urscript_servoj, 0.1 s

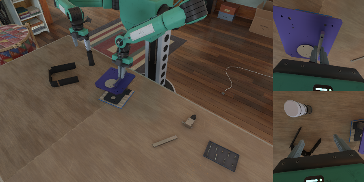R joints 97 39 -87 112 -83 94 -120, 520 -139 223, 1 0 -100, -24 97 0, 93. L joints -50 142 43 123 91 -58 89, 523 212 166, 24 6 -97, -22 97 0, 8. Torso joints 559. Base. Camera 1096 850 883, -52 -48 -70, -66 75 -2
servoj([1.6893, 0.6841, -1.5137, 1.9612, -1.4477, 1.6486, -2.1005]) # right
rq_move(40) # right
servoj([-0.8730, 2.4699, 0.7531, 2.1533, 1.5846, -1.0087, 1.5568]) # left
rq_move(236) # left
set_torso([0.559])
set_base([0.000, 0.000, 0.0000])

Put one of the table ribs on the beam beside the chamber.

servoj([1.6896, 0.6842, -1.5139, 1.9629, -1.4498, 1.6481, -2.1003]) # right
servoj([-0.8747, 2.4671, 0.7470, 2.1571, 1.5714, -1.0052, 1.5671]) # left
rq_move(255) # left
